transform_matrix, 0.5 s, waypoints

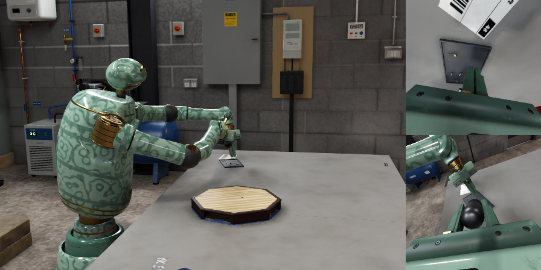R 584 267 916, 26 88 -39, 95 -31 -7, 36. L 631 443 799, 16 -35 -92, 99 11 14, 2. Base. Camera 417 -1952 1373, 3 98 -19, 100 -3 -2
right matrix: 0.182 0.948 0.262 0.584 0.353 -0.312 0.882 0.267 0.918 -0.068 -0.391 0.916; gripper: 0.036
left matrix: -0.052 0.985 0.165 0.631 0.932 0.107 -0.346 0.443 -0.358 0.136 -0.924 0.799; gripper: 0.002
base: 0.000 0.000 0.000

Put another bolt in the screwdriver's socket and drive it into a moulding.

right matrix: 0.170 0.950 0.263 0.583 0.323 -0.306 0.896 0.279 0.931 -0.067 -0.359 0.914; gripper: 0.026
left matrix: 0.189 0.972 0.142 0.623 0.860 -0.094 -0.502 0.437 -0.475 0.216 -0.853 0.804; gripper: 0.000
